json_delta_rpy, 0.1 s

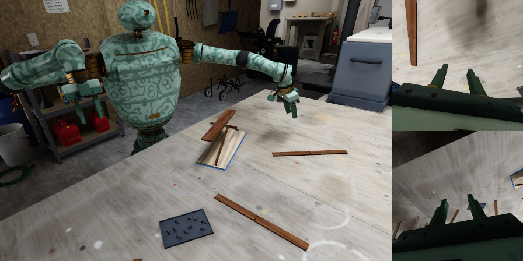R 459 -298 283, 25 3 -97, -18 98 -1, 46. L 585 529 124, 10 32 -94, -95 30 0, 46. Base. Camera 1259 -296 601, -79 38 -48, 47 88 -6

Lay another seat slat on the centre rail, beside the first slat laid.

{"base": {"forward": 7.1, "left": 9.7, "turn_left": -2.8}}
